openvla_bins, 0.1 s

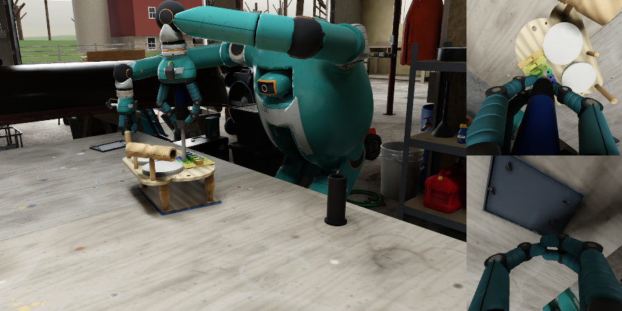R -402 -77 1610, 2 97 26, 23 -26 94, 0, tips 0 -5 128, 12 3 129, -12 4 130. L -125 -91 1019, 7 96 29, -99 3 14, 17, tips 0 18 145, 12 -18 146, -12 -15 147. Base. Camera 383, -3 -96 -26

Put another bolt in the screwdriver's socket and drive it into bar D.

128 128 128 128 128 128 0 128 128 128 128 128 128 128 128 128 128 128 128 128 128 128 4 128 128 128 128 128 128 128 128 128 128 128 128
